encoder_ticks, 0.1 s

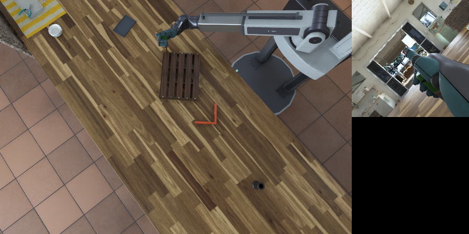R joints 53 72 230 107 -69 -27, 670 -458 225, 66 75 8, 74 -66 14, 0, tips 66 95 79, 22 38 78, 5 34 75, -11 34 74, -28 38 74. Torso joints 663. Base. Camera 1005 122 1434, -11 -17 -98, -79 61 -2
2645,2862,230,3267,1264,1738,0,66,95,79,22,38,78,5,34,75,-11,34,74,-28,38,74,663,0,0,2048

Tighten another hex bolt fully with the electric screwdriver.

2645,2859,232,3273,1262,1737,0,64,96,80,21,38,72,5,35,67,-11,34,68,-28,38,72,663,0,0,2048
